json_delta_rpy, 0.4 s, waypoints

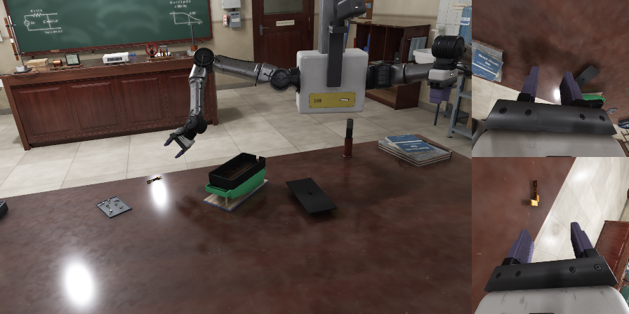R 233 -743 147, 0 -72 -69, -31 -66 69, 66. L 471 300 416, 1 1 -100, 64 -77 0, 39. Base. Camera 1742 -291 779, -91 -10 -41, -8 100 -6

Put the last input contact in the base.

{"right": {"position": {"x": 23.0, "y": -53.7, "z": -26.6}, "rotation": {"roll": 17.9, "pitch": -5.8, "yaw": -10.3}, "grip": 0.64}, "left": {"position": {"x": 0.1, "y": 0.0, "z": 0.1}}, "base": {"forward": -0.1, "left": -0.1, "turn_left": 0.0}}
